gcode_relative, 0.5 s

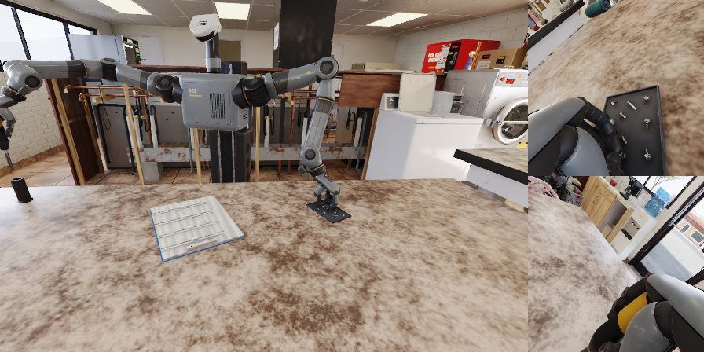R 558 -601 1031, 6 -4 -100, 77 -64 7, 27, tips 17 27 123, 26 70 125, 6 70 124, -14 42 56. L 257 556 761, 6 -6 -100, -24 -97 5, 0, tips 17 -39 107, 24 -51 108, 6 -44 69, -13 -41 62. Base. Camera 1150 526 1245, -90 -23 -38, -26 97 2

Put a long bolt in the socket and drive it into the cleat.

T1 G91 G1 X-0.3 Y4.6 Z0.1 A0.2 B-0.2 C0.3 S11.9
T1 M100 (thumb) -0.9 0.0 0.0
T2 G91 G1 X-0.3 Y0.8 Z2.8
